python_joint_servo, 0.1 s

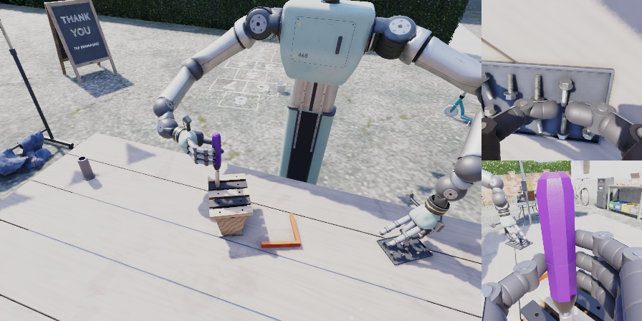R joints 9 55 -18 88 -44 49 120, 534 -241 261, 33 94 0, 94 -33 1, 21, tips 0 -21 144, 23 18 146, 0 18 146, -23 18 146. L joints 53 69 -83 89 -55 -7 46, 452 437 24, 7 -12 -99, -50 85 -14, 5, tips 0 12 129, 23 -102 129, 0 -10 131, -23 -102 129. Torso joints 806. Base. Camera 1213 66 807, -75 -24 -61, -33 94 3
right.servo_j([0.160, 0.964, -0.314, 1.541, -0.766, 0.862, 2.094])
right.gripper.move(0.021)
right.move_thumb(0.000, -0.021, 0.144)
right.move_index(0.023, 0.018, 0.146)
right.move_middle(0.000, 0.018, 0.146)
right.move_ring(-0.023, 0.018, 0.146)
left.servo_j([0.922, 1.203, -1.456, 1.554, -0.966, -0.114, 0.799])
left.gripper.move(0.005)
left.move_thumb(0.000, 0.012, 0.129)
left.move_index(0.023, -0.102, 0.129)
left.move_middle(0.000, -0.010, 0.131)
left.move_ring(-0.023, -0.102, 0.129)
torso.move(0.806)
base.move(0.000, 0.000, 0.000)

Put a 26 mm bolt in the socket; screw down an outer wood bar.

right.servo_j([0.148, 0.970, -0.292, 1.563, -0.769, 0.850, 2.116])
right.gripper.move(0.007)
right.move_thumb(0.000, 0.009, 0.130)
right.move_index(0.023, -0.001, 0.138)
right.move_middle(0.000, -0.001, 0.139)
right.move_ring(-0.023, 0.001, 0.140)
left.servo_j([0.909, 1.203, -1.459, 1.557, -0.943, -0.122, 0.791])
left.move_thumb(0.000, 0.013, 0.129)
left.move_index(0.023, -0.103, 0.129)
left.move_middle(0.000, -0.011, 0.130)
left.move_ring(-0.023, -0.103, 0.129)
